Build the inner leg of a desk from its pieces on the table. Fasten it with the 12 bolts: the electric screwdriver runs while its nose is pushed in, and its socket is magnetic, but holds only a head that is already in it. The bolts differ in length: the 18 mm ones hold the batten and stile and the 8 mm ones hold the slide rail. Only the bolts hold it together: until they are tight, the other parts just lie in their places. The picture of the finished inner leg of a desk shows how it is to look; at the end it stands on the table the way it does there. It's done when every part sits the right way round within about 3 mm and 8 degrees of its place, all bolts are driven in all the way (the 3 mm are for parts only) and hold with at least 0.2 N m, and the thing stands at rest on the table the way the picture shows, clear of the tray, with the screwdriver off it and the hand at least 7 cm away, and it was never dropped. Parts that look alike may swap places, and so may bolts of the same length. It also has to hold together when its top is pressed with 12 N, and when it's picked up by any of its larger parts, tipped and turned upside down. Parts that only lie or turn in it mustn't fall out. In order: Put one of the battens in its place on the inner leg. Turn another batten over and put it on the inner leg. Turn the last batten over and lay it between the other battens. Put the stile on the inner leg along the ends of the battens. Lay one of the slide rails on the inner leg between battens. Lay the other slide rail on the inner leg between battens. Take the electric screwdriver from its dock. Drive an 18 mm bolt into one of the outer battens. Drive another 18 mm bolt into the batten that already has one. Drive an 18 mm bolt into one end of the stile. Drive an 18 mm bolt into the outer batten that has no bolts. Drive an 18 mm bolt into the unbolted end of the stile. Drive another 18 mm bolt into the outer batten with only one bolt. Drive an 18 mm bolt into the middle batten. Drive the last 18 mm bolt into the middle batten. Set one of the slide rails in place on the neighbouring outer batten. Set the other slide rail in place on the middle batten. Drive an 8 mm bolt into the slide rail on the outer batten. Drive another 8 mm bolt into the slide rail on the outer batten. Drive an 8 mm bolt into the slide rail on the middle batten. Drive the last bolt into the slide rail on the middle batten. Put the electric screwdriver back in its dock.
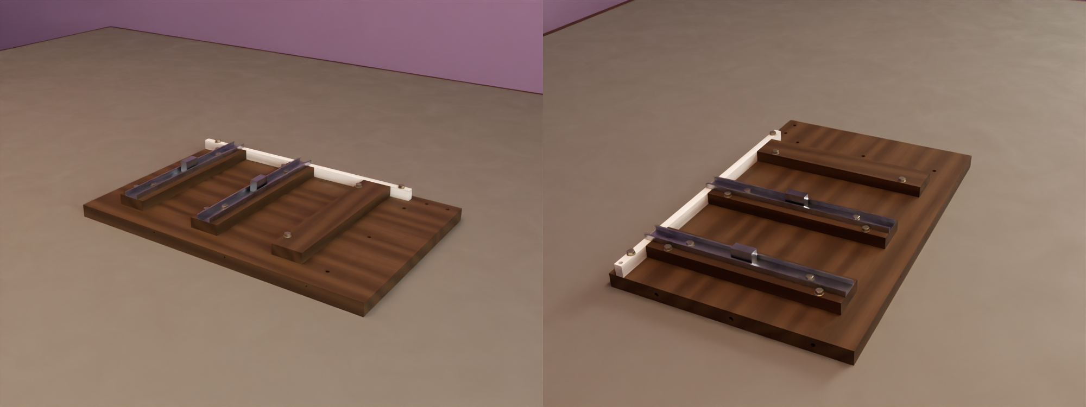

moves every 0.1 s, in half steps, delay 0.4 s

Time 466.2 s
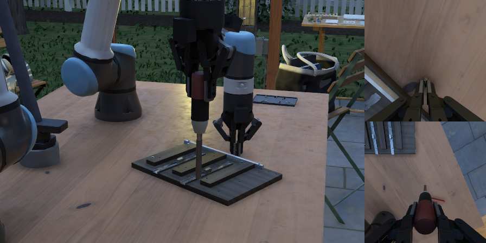C517 R512562497500600500572500431031 L540632610500600500599500512005

hold
hold
hold
hold
L500500500500500500495
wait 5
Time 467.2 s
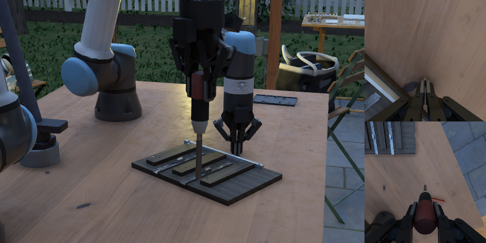C517 R512562497500600500572500431031 L540632610500600500599500512001

hold
hold
hold
hold
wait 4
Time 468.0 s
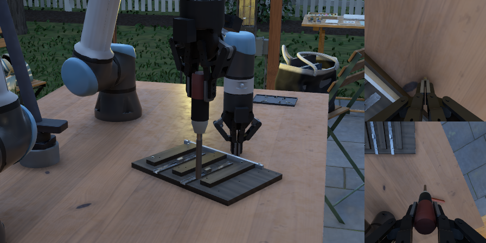C517 R512562497500600500572500431031 L540632610500600500599500512001

hold
hold
hold
hold
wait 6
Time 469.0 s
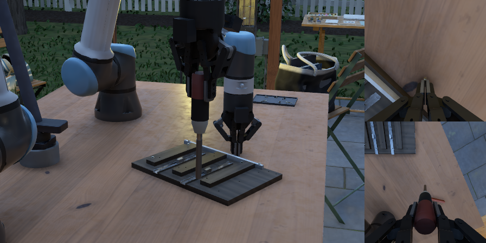C517 R512562497500600500572500431031 L540632610500600500599500512001

hold
hold
hold
hold
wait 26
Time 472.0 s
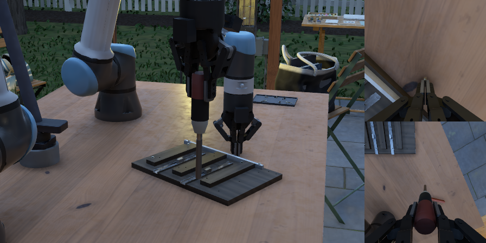C517 R512562497500600500572500431031 L540632610500600500599500512001

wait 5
R502498506 L500498500
R504498520 L500494500
R508498540 L500486500
R515496561 L500474500500498500500
R523494579 L500462500499496503500
R526494591 L501456502496490506500
R525496598 L501458506493478514500
R524496601 L501468508489464524500
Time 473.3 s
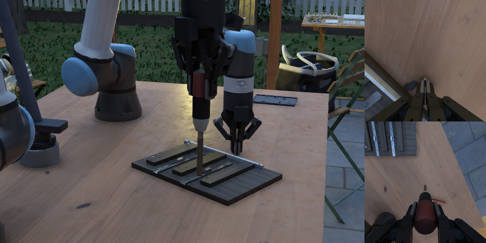C517 R513562501500600500572500431031 L540631610500600500599500512001

R525496600 L504478509486450534500
R525498598 L506488513485442541500
R525498600 L508490514488440549500
R526498602 L506492515492440553500
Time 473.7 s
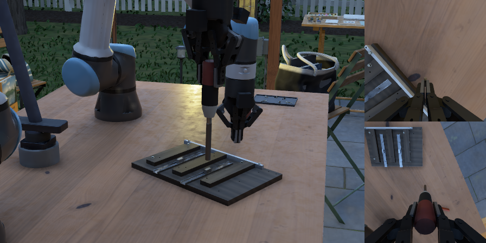C517 R518561520500600499572500431031 L540622611496600497598505520001

R529496603 L506492515496440556500
R528496601 L508492514499442559500
R529494598 L508492514504446561500
R529494598 L506492515508450564500
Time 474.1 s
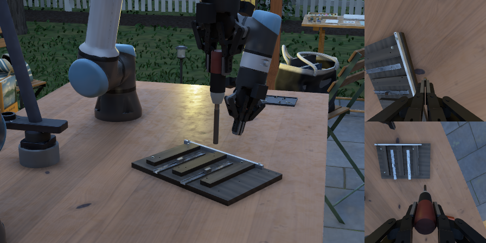C517 R523561542500600499572500431031 L541619613473594481577533555001

R528494601 L506492515511454567500
R526494597 L506492515514460568500
R527494599 L509492516517464571500
R527494599 L509492516518468573500
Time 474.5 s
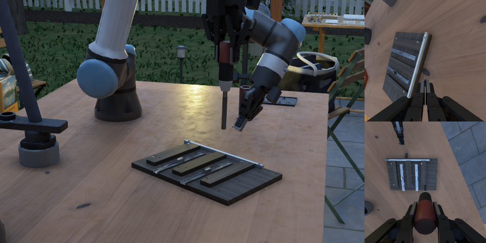C517 R529560564500600499572500431031 L542617616448577464528555578001

R527496599 L509492516521472574500
R526498597 L506492515522478571500
R525502598 L506492513519484564500
R522504593 L504494509515492550500
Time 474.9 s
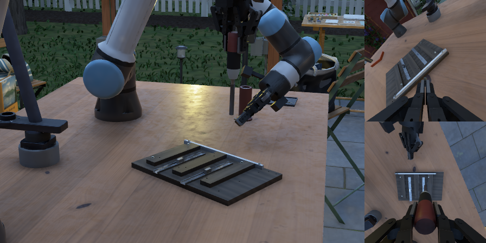C517 R534559586500600500572500431031 L543614620430552451475547585001

R519508581 L505496507510496533500
R517514560 L502498504504498515500
R509520535 L500500500501498506500
R504524515 L500502500
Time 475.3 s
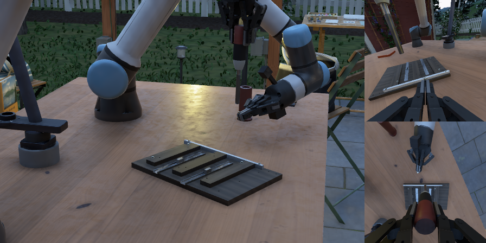C517 R540558608500600500572500431031 L545612623421522443445513582001

R502516506
R503508501 L500500500
hold
R500500500
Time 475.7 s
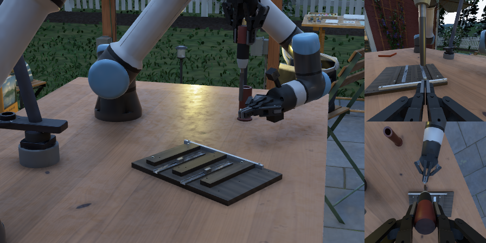C517 R543562621500600500572500431031 L545611623419512442442500581001

hold
hold
hold
hold
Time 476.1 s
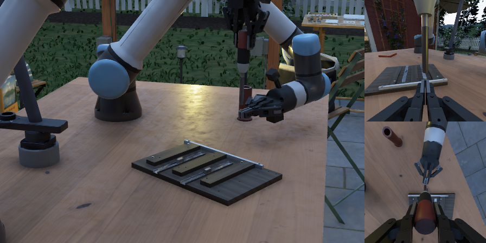C517 R544564622500600500572500431031 L545611624419512442442500581001

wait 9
R500502500
R499506498
R499512498
R500514500
R500512500
R500512500
R500512500 L500498500
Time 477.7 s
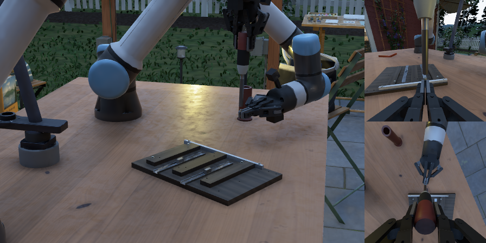C517 R543565622500600500572500431031 L545611624419512442442500581001

R500514500
R500514500
hold
R500510500
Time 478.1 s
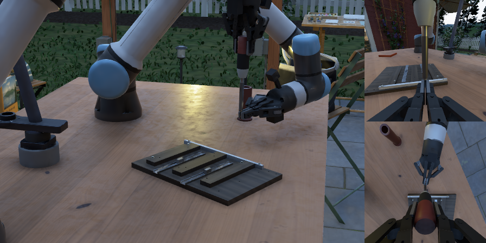C517 R543568622500600500572500431031 L545612624420512442442500581001

hold
R500506500
R500502500
R500500500
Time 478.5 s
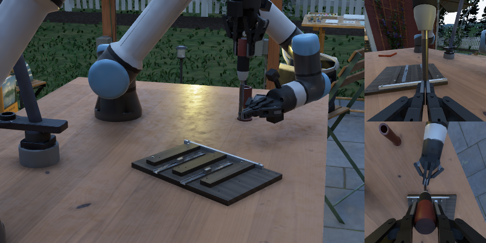C517 R543569622500600501572500431031 L545612623420513442442500581001

R499498498
hold
hold
hold
